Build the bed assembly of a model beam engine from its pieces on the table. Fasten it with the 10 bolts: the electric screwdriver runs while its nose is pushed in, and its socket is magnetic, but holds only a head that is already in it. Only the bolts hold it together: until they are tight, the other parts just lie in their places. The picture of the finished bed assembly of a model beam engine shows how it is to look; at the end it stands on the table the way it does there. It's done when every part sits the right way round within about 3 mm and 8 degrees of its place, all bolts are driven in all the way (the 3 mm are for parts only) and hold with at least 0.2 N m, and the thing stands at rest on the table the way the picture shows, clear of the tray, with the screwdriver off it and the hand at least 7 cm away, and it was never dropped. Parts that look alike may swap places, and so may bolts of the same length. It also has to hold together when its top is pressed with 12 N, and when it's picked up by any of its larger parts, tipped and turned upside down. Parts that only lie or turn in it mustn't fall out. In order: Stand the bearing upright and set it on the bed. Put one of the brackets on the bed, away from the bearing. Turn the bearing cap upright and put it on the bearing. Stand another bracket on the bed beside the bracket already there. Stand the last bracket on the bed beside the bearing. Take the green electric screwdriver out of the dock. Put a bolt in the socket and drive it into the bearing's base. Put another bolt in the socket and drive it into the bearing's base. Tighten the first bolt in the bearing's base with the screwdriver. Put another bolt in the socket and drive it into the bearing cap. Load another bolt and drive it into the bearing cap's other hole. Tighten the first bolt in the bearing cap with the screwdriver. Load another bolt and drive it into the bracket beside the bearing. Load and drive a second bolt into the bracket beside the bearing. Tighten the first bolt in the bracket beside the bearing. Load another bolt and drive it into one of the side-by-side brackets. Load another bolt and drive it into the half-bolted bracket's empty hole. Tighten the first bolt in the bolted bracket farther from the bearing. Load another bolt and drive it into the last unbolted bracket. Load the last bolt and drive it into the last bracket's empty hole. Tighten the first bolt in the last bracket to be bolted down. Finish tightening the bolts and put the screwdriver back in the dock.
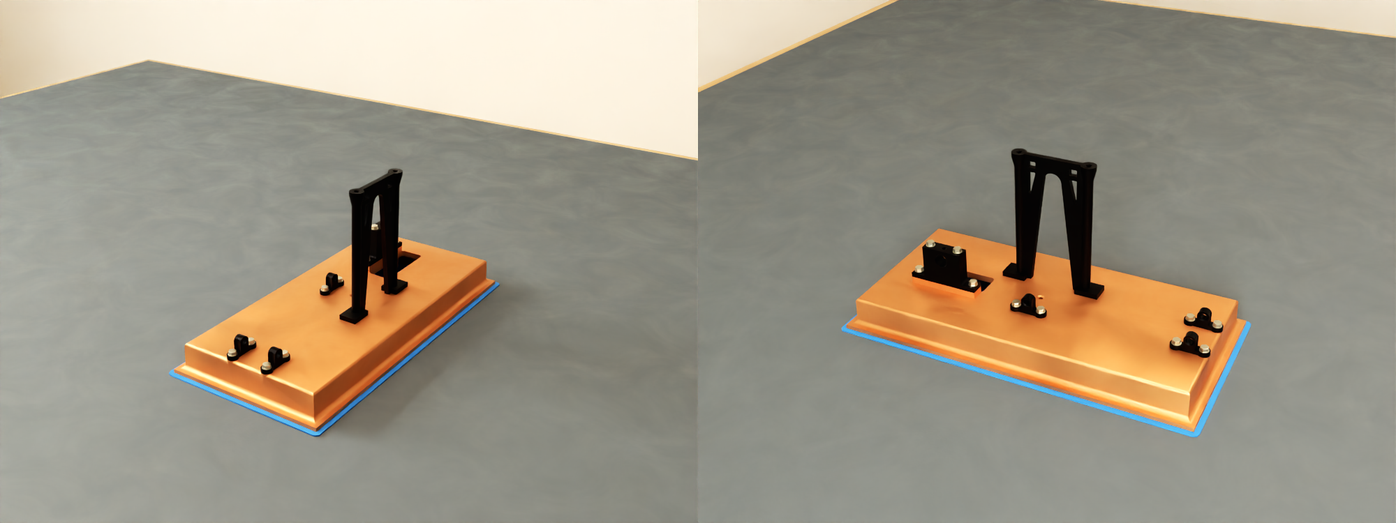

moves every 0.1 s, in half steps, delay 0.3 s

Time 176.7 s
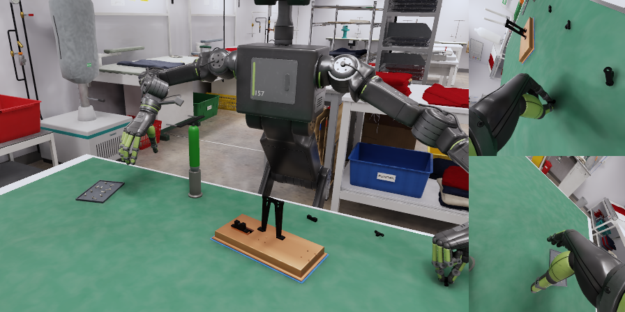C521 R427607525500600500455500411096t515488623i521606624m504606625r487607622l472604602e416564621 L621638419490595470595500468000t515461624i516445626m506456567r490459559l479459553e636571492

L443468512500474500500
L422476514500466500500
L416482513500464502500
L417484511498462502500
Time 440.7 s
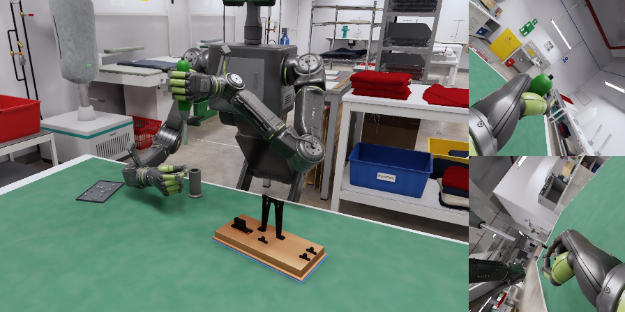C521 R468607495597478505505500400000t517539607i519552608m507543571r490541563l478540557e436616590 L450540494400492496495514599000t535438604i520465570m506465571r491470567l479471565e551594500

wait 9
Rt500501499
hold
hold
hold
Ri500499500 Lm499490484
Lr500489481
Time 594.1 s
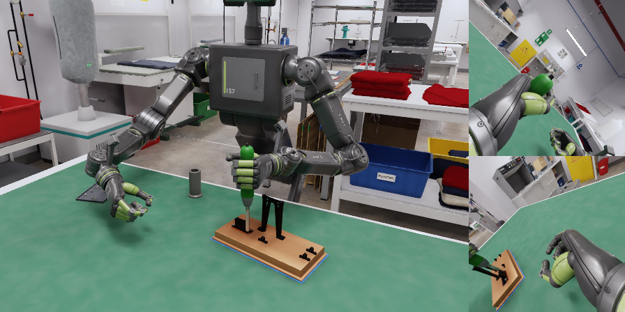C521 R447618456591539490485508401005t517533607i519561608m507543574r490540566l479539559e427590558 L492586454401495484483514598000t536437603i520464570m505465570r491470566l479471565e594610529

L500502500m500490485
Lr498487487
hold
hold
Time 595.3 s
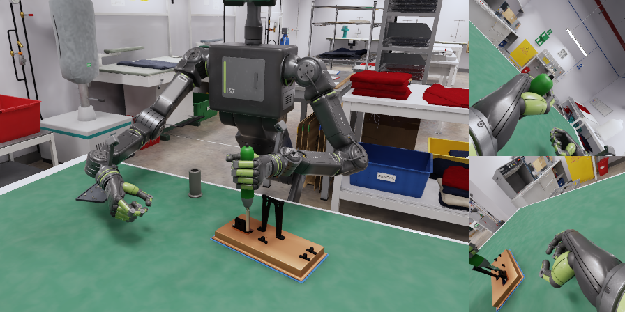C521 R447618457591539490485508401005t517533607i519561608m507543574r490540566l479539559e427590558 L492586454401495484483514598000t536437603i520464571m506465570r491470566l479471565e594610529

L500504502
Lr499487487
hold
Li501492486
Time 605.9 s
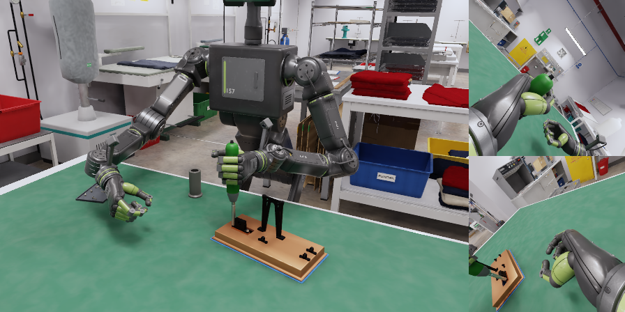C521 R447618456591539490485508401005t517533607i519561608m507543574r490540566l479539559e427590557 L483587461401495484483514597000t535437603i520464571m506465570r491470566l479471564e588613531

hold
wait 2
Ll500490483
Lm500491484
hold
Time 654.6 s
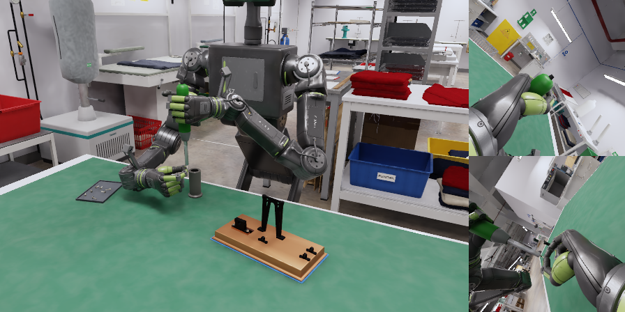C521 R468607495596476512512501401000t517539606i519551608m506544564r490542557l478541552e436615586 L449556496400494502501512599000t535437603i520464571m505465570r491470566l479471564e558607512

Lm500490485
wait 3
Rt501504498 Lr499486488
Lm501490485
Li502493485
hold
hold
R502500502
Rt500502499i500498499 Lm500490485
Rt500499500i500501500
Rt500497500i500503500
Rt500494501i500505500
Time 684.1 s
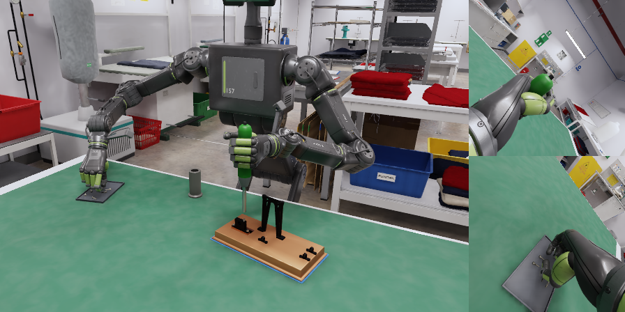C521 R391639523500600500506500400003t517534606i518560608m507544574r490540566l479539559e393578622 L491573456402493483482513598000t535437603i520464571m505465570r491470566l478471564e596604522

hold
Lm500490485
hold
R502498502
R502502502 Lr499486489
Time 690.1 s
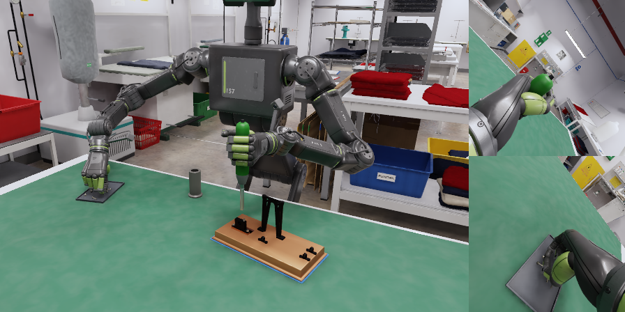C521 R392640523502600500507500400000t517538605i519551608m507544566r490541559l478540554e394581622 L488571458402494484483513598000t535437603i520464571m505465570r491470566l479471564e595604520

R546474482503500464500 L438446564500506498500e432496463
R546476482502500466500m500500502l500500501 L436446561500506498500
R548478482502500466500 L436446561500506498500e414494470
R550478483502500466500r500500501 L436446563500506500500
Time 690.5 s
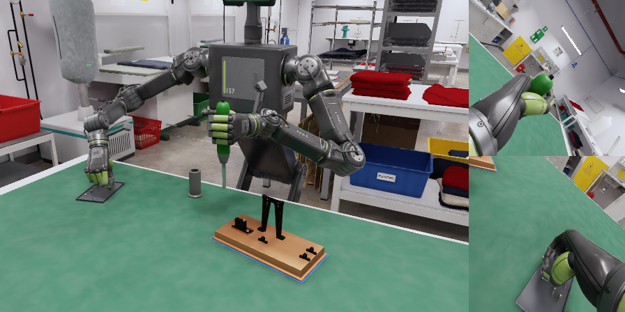C521 R401633520523597502507500400000t517539606i519552608m506544569r490541561l479540556e395582618 L475560470401494488487513598000t535437603i520464571m506465570r491470566l479471564e584604513

R550478483502500466500 L440448562498506500500i502492486r498486489l501490483e406488481
R550478483503500464500 L445452555498506498500m500490485
R550480483503502464500 L455458545500504498500
R550482483502500466500 L468468533e445482492
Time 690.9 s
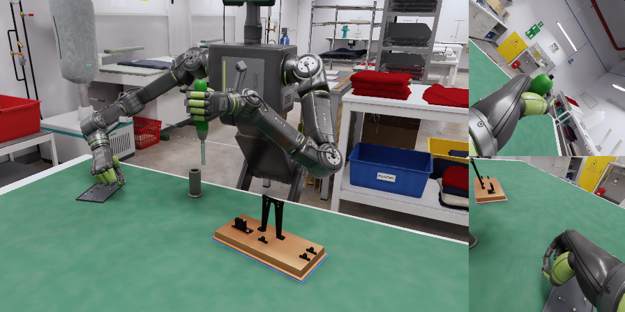C521 R412628515548588503507500400000t517539606i519552608m506544570r490541562l479540556e396586612 L461549484401494492491512599000t535437603i520464571m506465570r491470566l479471564e565604508

R550482483502500466500 L482480519500502498500
R550480481502500466500m500500501 L497490508
R552482481502500466500 L504496503m499490484l500490483
R552482481502500466500 Li501492485
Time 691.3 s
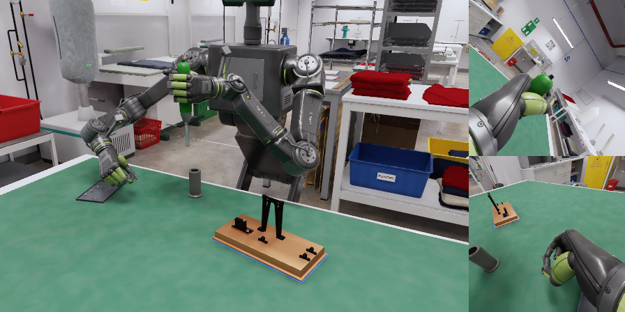C521 R425623511572569504507499400000t517539606i519552608m506544570r490541563l479540557e401592606 L449540494400494495494513599000t536437603i520464571m506465570r491470566l479471564e547600506

R554484483504500466500
R554482483505502464500
R552482483503502464500
R552484481502500466500
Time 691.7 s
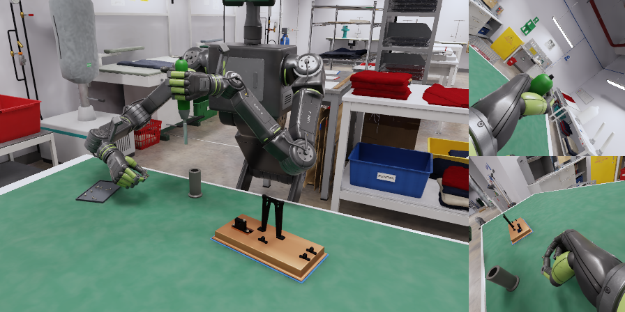C521 R437619506588548505507499400000t517539606i519552608m506543571r490541563l479540557e406598601 L449540495400494496495513599000t535437603i520464571m505465570r491470566l479471564e547600506

R552484481502500466500
R552482483502500466500 Lm500490485r499487488
R550482485502502466500
R552482483502502466500 Ll499490483
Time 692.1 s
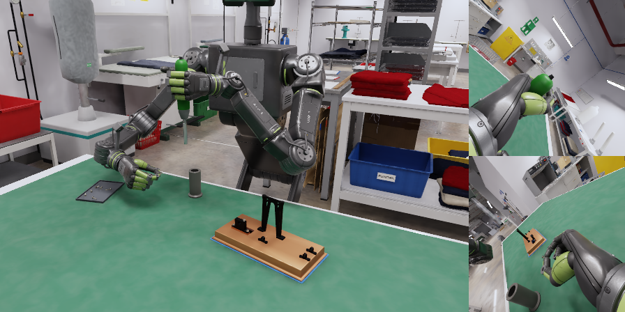C521 R448614502597522506506500400000t517539606i519552608m506543571r490541563l479540557e414604597 L449540495400494496495513599000t535437603i520464571m505465570r491470566l479471564e547600506

R552484483502500466500e538522481
R550486483501500470500
R541488485502500476500 Ll500490483
R530490491502500480500
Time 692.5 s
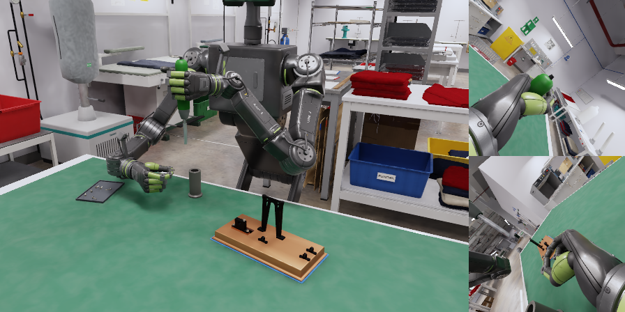C521 R459610498600495505505500400000t517539606i519552608m506543571r490541563l479540557e422610593 L449540495400494496495513599000t535437603i520464571m505465570r491470566l479471564e547600506

R519494497500500488500
hold
Lm500490485
hold
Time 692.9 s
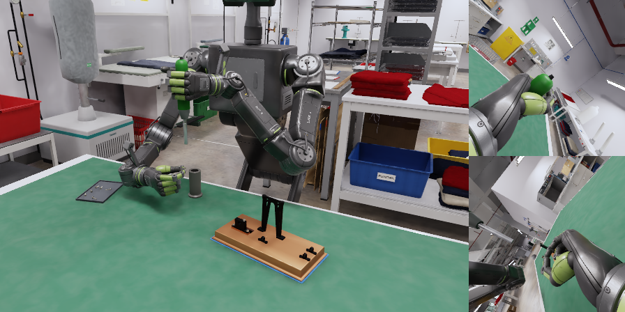C521 R466607495598479506506500400000t517539606i519552608m506543571r490541563l479540557e428613591 L449540495400494496495513599000t535437603i520464571m505465570r491470566l478471564e547600506

Lr498486489
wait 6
Lm501490485
hold
hold
hold
hold
hold
Lm500490485
hold
Ll501490483
hold
hold
hold
Lm499490484
hold
Ll500490483
R502496500500500498500 L502506502
R502498500499500494500 L502522502
R502498502499500494500 L502540500
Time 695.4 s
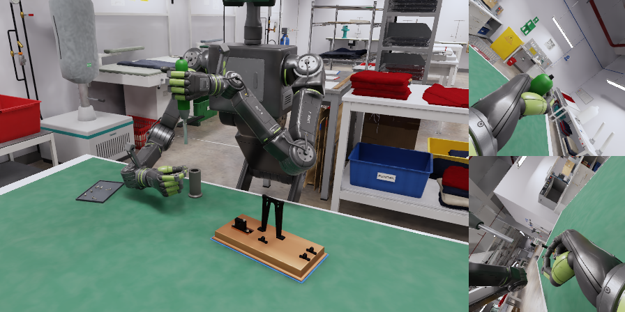C521 R467607495597477506506500400000t517539606i519552608m506543571r490541563l479540557e429613591 L449540495400494496495513599000t535437603i520464571m505465570r491470566l479471564e547600506

L502552500m500490485
L502550502500502500500e531522520
R502498500 L501538504
L502526502
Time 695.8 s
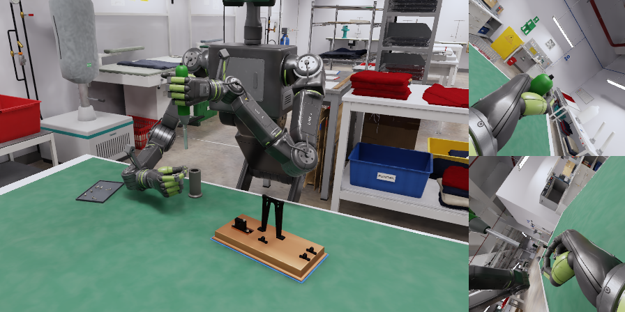C521 R467607495596474506506499400000t517539606i519552608m506543571r490541563l479540557e430614590 L449547495400494496495513599000t535437603i520464571m505465570r491470566l479471564e551605510

L502516502
R502498502 L502508502
R502496502
hold
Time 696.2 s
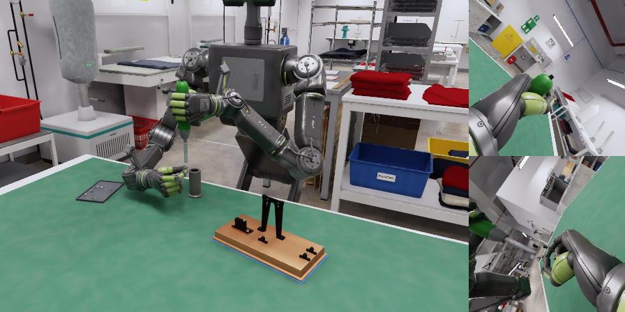C521 R467607494596474506506499400000t517539606i519552608m506543571r490541563l479540557e430614590 L449555495400494496496512599000t535437603i520464571m505465570r491470566l479471564e555608514

Ll499490483
hold
Rt501502499i501496498m500500499 Lm500490485
Rt501503499m500500497r500500497l500501498 Ll500490483
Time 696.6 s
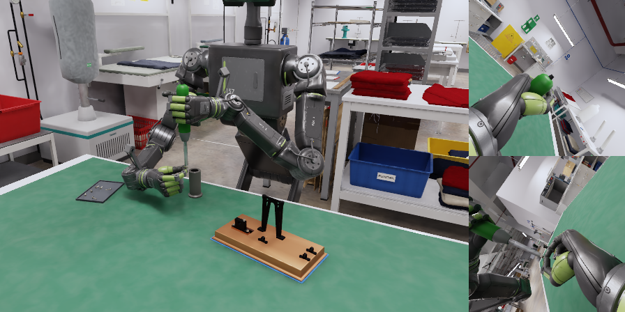C521 R467607495596474506506499400000t517539606i519552608m506543571r490541563l479540557e430614590 L449556495400494496496512599000t535437603i520464571m505465570r491470566l479471564e556608514

hold
Rt500504499m500500497l501501498
Ri500496497m500500497r500500497l500501498
Rm500500497l500501498
Li502493485m501490485
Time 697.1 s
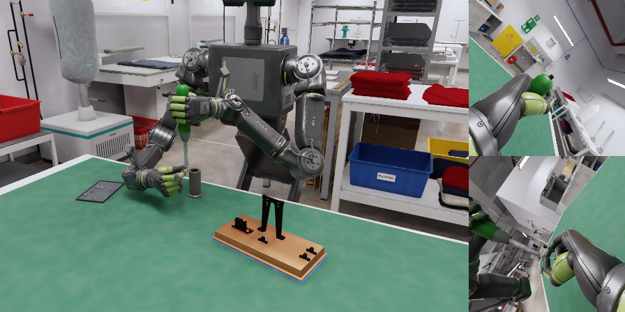C521 R467607495596474506506499400000t518538606i520551608m506543568r490541560l478541555e430614590 L449556495400494496496512599000t535437603i520464571m505465570r491470566l478471564e556608514

Rm500501498r500501498l500500498
hold
hold
hold
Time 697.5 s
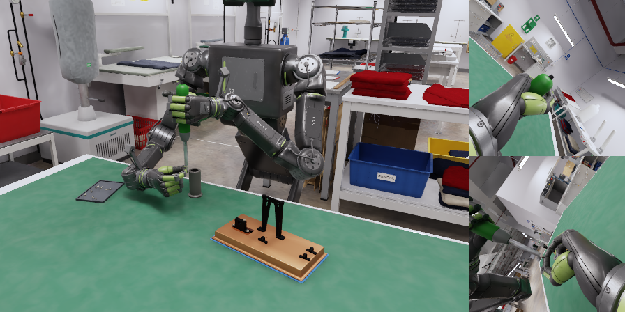C521 R467607495596474506506499400000t518539606i519551608m507544565r490541558l478542553e430614590 L449556495400494496496512599000t536437603i520464571m506465570r491470566l478471564e556608514

Rr499501500 Lm500490485
hold
hold
hold
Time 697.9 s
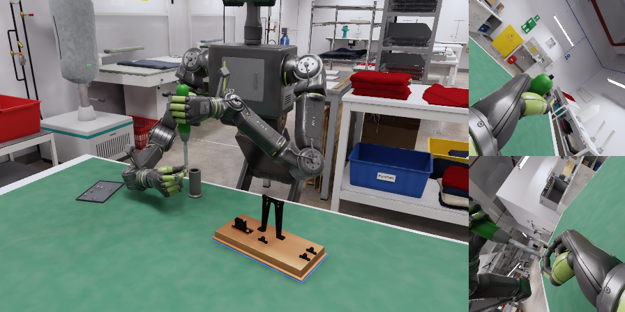C521 R467607495596474506506499400000t518539607i519551608m507545564r490542557l478541551e430614590 L449556495400494496496512599000t536437603i520464571m506465570r491470566l478471564e556608514

Li501493485
hold
Lm500490485
Ll501490483
hold
Lm499490485
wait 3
Ll500490483
R502498502498500500500
R500494502491500502500
R500490502489502506500t500504498 Lm500490484
R500490500493502505500
R502494502
R502494502
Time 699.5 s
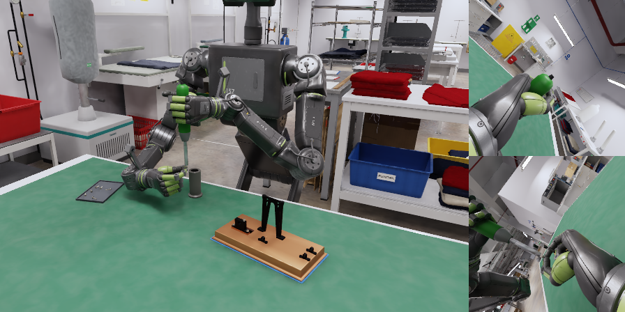C521 R467606495597476506505494400000t518539607i519551608m507545564r490543557l478541551e430614590 L449556495400494496496512599000t535437603i520464571m505465570r491470566l479471564e556608514

R502492502
hold
R502494502 Lm500490485
L502498502498500498500
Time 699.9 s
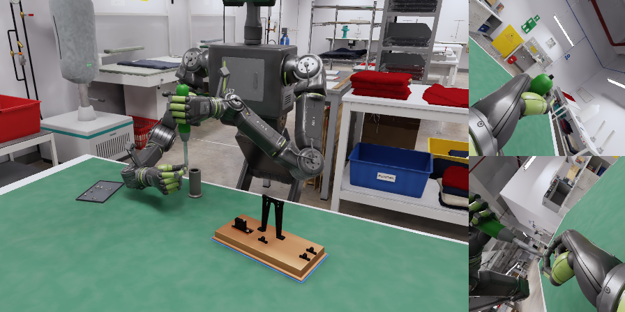C521 R467605495597477506505494400000t517539607i519551607m507545564r490543557l478541551e430613590 L449556495400494496496512599000t535437603i520464571m505465570r491470566l479471564e555608514

hold
R500498502
R500500502 Li501493484
R500504500
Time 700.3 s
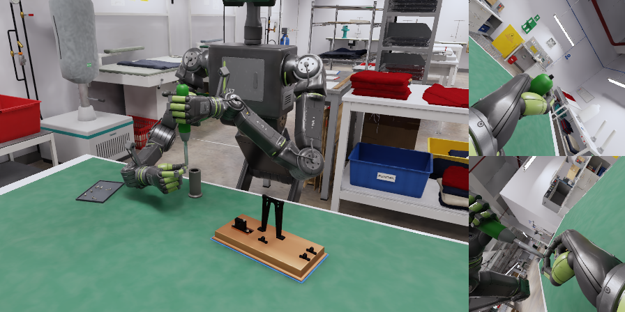C521 R467605495597477506505494400000t517539607i519551607m507545564r490543557l478541551e430613590 L449556495400494496496512599000t535437603i520464571m505465570r491470566l479471564e555608514

R502506500 Ll499490483
R502508502
R502510502
Ll500490483
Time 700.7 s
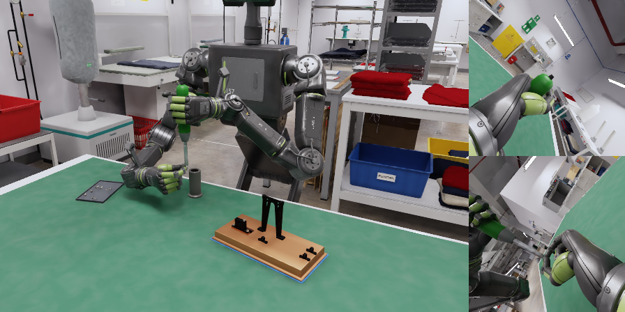C521 R467606495597477506505494400000t518539607i519551607m507545564r490543557l478541551e430613590 L449556495400494496496512599000t535437603i520464571m505465570r491470565l479471564e555608514

hold
hold
hold
Ri501496498 Lm501490485
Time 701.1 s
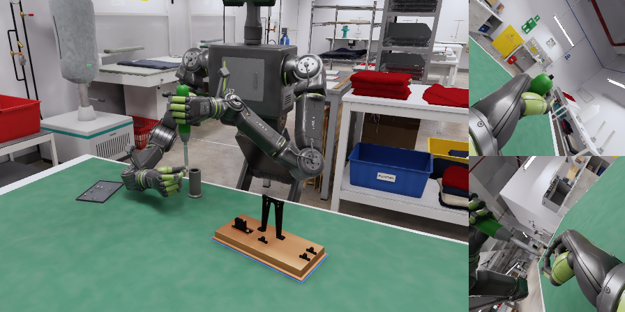C521 R467607495597477506505494400000t517539607i519551607m507545564r490543557l478541551e431614590 L449556495400494496496512599000t535437603i520464571m505465570r491470565l478471564e555608514

Li501492485
hold
hold
hold
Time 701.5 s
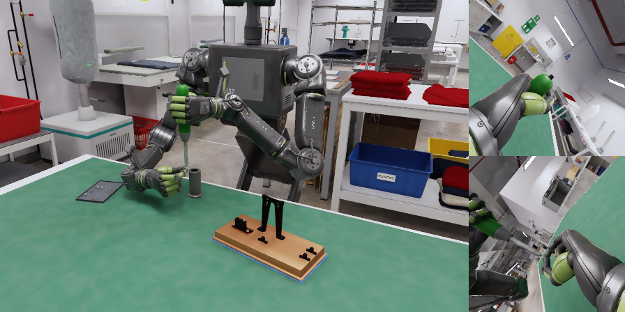C521 R467607495597477506505494400000t517539607i519551607m507544564r490543557l478541551e431614590 L449556495400494496496512599000t535437603i520464571m506465570r491470565l478471564e555608514

Lm500490485
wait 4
Rt501504497 Ll501490483
Lm500490485
hold
hold
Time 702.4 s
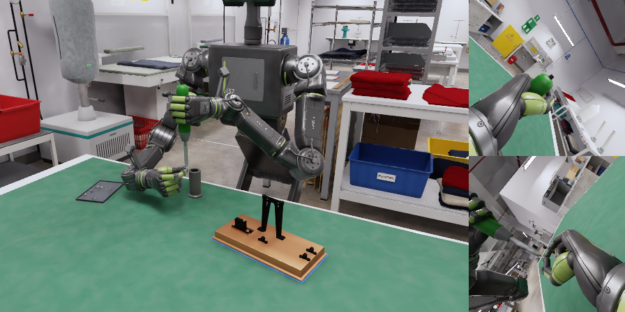C521 R467607495597477506505494400000t517539607i520551607m507544564r490543557l478541551e431614590 L449556495400494496496512599000t535437603i520464571m506465570r491470565l478471564e555608514

Li502492485
Lm499490485l500490483
hold
hold
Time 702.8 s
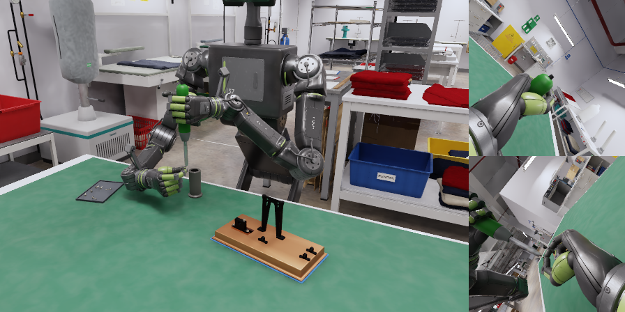C521 R467607495597477506505494400000t517539606i520551607m507544564r490543557l478541551e431614590 L449556495400494496496512599000t535437603i520464571m506465570r491470565l479471564e555608514

hold
hold
hold
hold
Lm500490485
hold
Rt502505498
hold
Li501492485
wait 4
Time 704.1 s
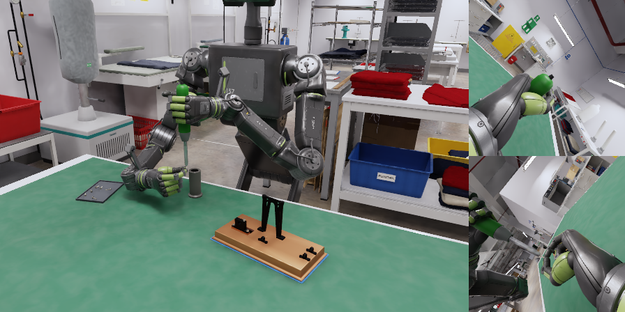C521 R467607495597477506505494400000t517539607i520551608m507544564r490543557l478541551e431614590 L449556495400494496496512599000t535437603i520464571m505465570r491470566l479471564e555608514

Ll499490483
hold
hold
Lm500490485l500490483
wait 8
Lm501490485
hold
hold
hold
hold
Lm500490485
Ll501490483
hold
hold
hold
Ll500490483
Lm499490485
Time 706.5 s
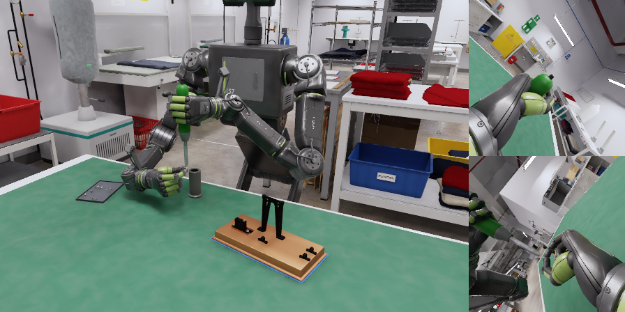C521 R467607495597477506505494400000t517539607i520551608m507544564r490543557l478541551e431614590 L449556495400494496496512599000t535437603i520464571m505465570r491470566l479471564e555608514

hold
hold
hold
Rt502505497
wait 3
Li502492485m500490484r499486490
hold
Ri500497498
hold
hold
Lr498486489
hold
Li501492485l499490483
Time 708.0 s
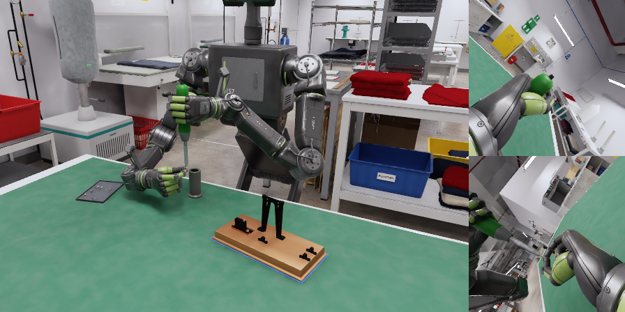C521 R467607495597477506505494400000t517539607i519551608m507544564r490543557l478541551e431614590 L449556495400494496496512599000t535437603i520464571m505465570r492470566l479471564e555608514

hold
Lm500490485
Ll500490483
hold
hold
hold
hold
hold
hold
hold
Lr498487489
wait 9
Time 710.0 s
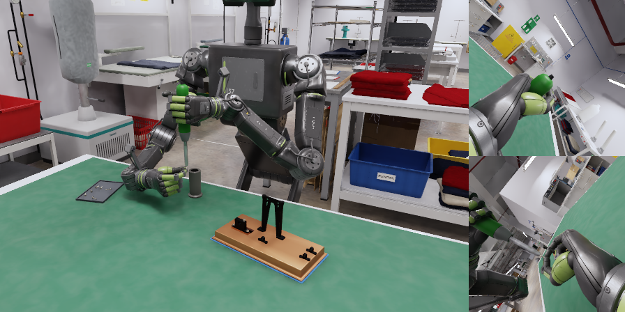C521 R467607495597477506505494400000t517539607i519551608m507544564r490543557l478541551e431614590 L449556495400494496496513599000t535437603i520464571m505465570r491470565l479471564e555608514

Ll501490483
hold
Lm501490485
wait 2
Ll500490483
Rt501503498i500498499 Lm500490485
Rt500501500i500499500
Rt500498500i500502500
Rt500496500i499504500
Rt500493501i499509500m500500501r500500501l500500501 Lr498486490
R502500502t500495500i499508500m500501504r500500503
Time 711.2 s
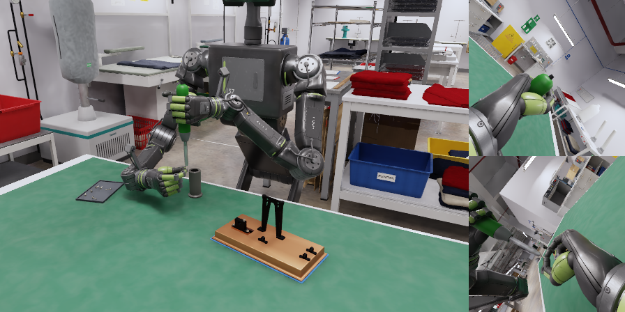C521 R467607495597477506505494400000t517539607i519552608m507544564r490543557l478541551e431614590 L449556495400494496496513599000t535437603i520464571m506465570r491470565l479471564e555608514

Rm500500505r500498506l501498505 Lm500490485
Rm500500506r500499504l501499504
R496500501r500500503
R482504497500500502500r500500502l500500502
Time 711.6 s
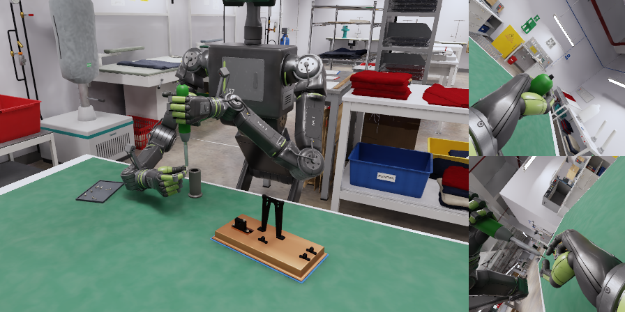C521 R467607495597477506505494400005t517533607i518560608m507545567r490542560l478541553e431614590 L449556495400494496496513599000t535437603i520464571m506465570r491470566l479471564e556608514

R468508486501502506500m500500502 Lr498487489
R466506465503504517500r500500502l500500502
R467504447505506527500m500500502r500500502l500500502 L507498497m499490485
R470500440506508532500 L519500485500498498500
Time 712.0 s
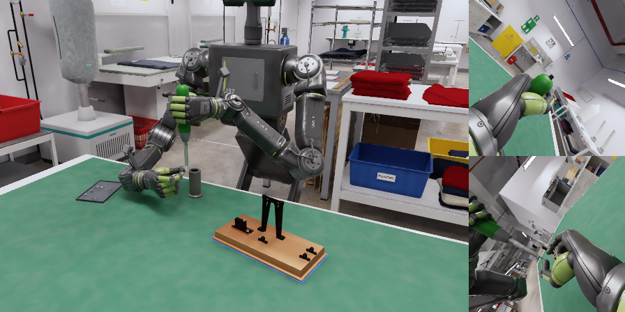C521 R464608494597478506505494400005t517533607i518561608m507544571r490542563l478540557e430613589 L449556495400494496496513599000t535437603i520464571m506465570r491470566l479471564e556608514

R473498438506508532500r500499501 L534506472l499490483
R475498436508508532500m500499501l501499501 L548512458500496500500e559492490
R477498435508508532500r500499501 L560518448500494500500
R479498435506508532500 L565520445498494498500l500490483
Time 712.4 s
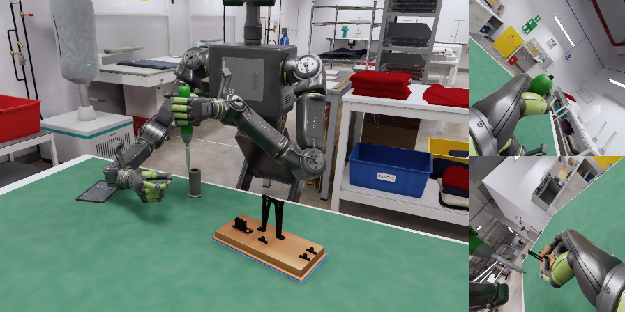C521 R456610482600497501501499400005t517533607i518561608m507544573r490541565l478540559e425607580 L451557492400494496495513599000t535437603i520464571m505465570r491470565l479471564e557608514

R481496440506508532500 L565522443498494498500i502492486m500490485e576484498
R479494445507508530500 L568522441500494500500
R480496452506506525500 L570522440500492500500r499486489e572482507
R488496465503504517500 L570522442500492498500
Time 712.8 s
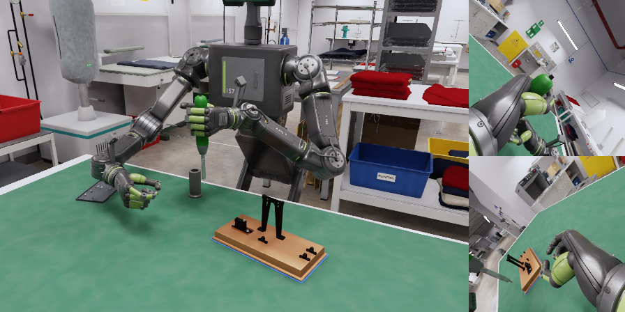C521 R450612465597523495494505400005t517533607i518561608m507543574r490540566l479539560e421594565 L466562478401494491490513599000t535437603i520464571m505465570r491470565l478471564e576606513

R492496478502504513500 L565522443500494498500
L554526451500494498500m500490485
L540528461
R499498504 L520528481i501492485
